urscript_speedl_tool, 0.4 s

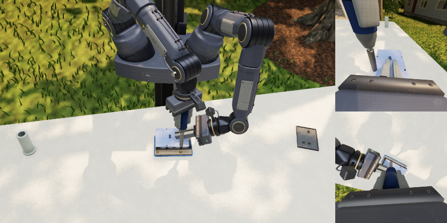R 54 747 723, 0 100 1, -83 0 -56, 32. L 44 858 767, -94 35 5, 6 1 100, 7. Base. Camera 920, 0 69 72, 100 0 0

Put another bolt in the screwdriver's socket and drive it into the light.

speedl(in_tool([-0.001, 0.001, -0.007, 0.00, 0.00, 0.00]), a=5) # right
rq_move(255) # right
speedl(in_tool([0.000, 0.000, 0.000, 0.00, 0.00, 0.00]), a=5) # left
rq_move(235) # left
set_base([0.000, 0.000, 0.000])
